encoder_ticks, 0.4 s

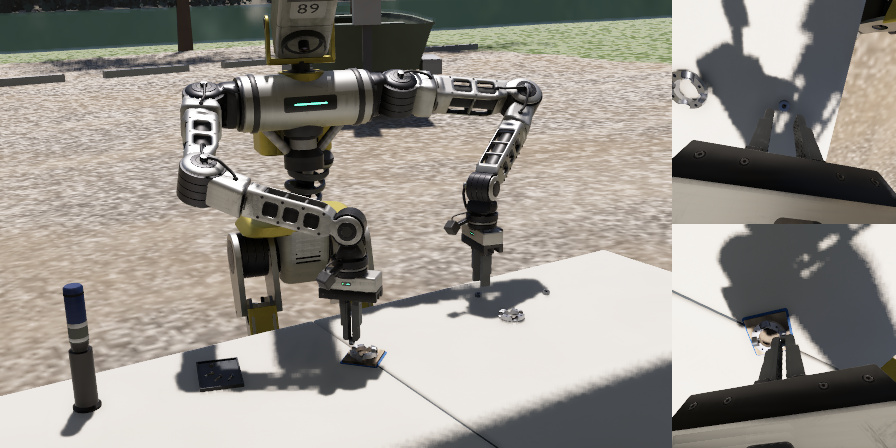R joints 71 14 -97 76 -106 75 102, 461 -33 808, 1 0 -100, -59 -81 0, 7. L joints 62 83 -104 126 -121 59 -38, 262 337 802, 0 0 -100, -100 0 0, 28. Torso joints 443. Base. Camera 1839 -477 1435, -92 28 -27, 30 95 -3
2855,2210,945,2916,844,2898,3203,7,2756,2994,860,3477,676,2721,1611,28,443,0,0,2048

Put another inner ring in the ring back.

2855,2210,945,2916,844,2897,3203,0,2753,2990,859,3472,674,2718,1613,28,443,0,0,2048
